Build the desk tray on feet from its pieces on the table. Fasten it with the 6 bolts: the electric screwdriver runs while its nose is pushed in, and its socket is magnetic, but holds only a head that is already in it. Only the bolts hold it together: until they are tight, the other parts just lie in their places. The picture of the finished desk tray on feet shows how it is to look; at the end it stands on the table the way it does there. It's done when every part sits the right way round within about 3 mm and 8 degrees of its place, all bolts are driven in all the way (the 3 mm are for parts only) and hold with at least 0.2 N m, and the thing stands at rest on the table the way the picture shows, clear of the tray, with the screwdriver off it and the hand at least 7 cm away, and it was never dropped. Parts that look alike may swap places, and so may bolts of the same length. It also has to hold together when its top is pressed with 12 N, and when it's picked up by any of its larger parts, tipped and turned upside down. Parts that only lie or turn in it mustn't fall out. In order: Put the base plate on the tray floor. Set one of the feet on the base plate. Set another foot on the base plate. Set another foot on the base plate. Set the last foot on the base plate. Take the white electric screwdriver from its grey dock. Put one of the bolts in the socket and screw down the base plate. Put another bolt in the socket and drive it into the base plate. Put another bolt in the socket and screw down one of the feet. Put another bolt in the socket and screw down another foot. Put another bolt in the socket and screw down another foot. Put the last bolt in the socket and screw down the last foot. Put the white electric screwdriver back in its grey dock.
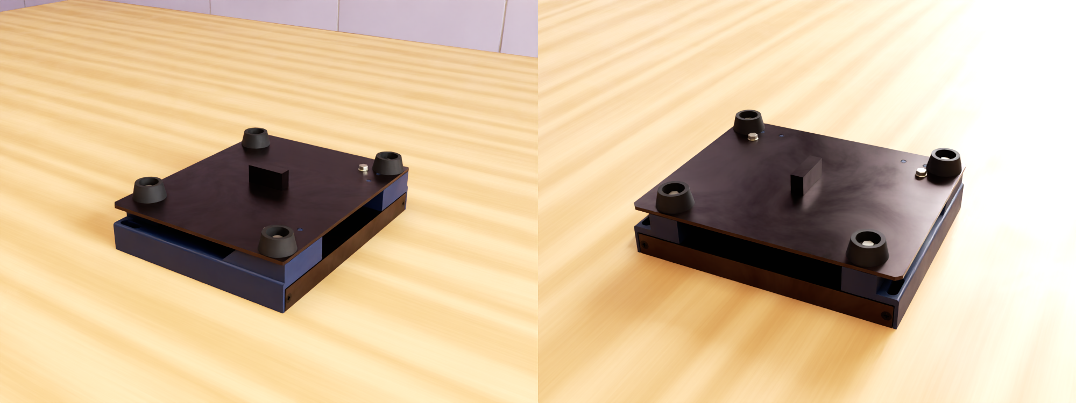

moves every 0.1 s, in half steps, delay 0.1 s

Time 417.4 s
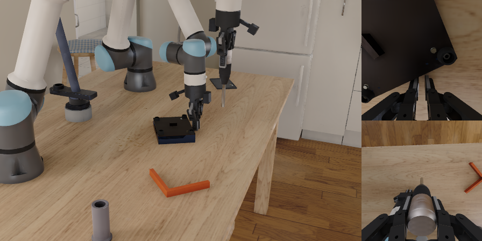C523 R537591582500600500462500408037 L518660610506600495534503594011

L500502500500500500489
hold
hold
hold
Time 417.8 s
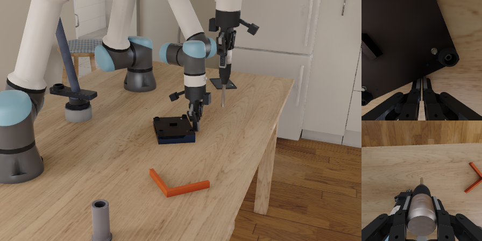C523 R537591582500600500462500408037 L518661610506600495534503594002

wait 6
L502500501
L507498501
L514498502
L516500503
